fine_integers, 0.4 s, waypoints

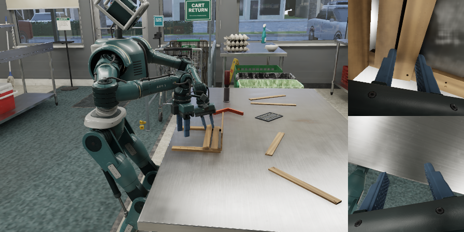R 374 -334 172, 0 1 -100, 51 -86 -1, 56. L 462 105 31, 24 0 -97, -97 3 -24, 30. Base. Camera 518 -1514 631, -14 94 -32, 99 14 -2
37427,-33388,17178,-30213,-8196,-26,5648,46155,10495,3067,-20613,21222,-2500,2988,0,0,0

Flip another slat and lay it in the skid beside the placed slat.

37433,-33403,17171,-30213,-8194,-30,5648,46237,10439,2909,-20628,21224,-2501,0,0,0,0
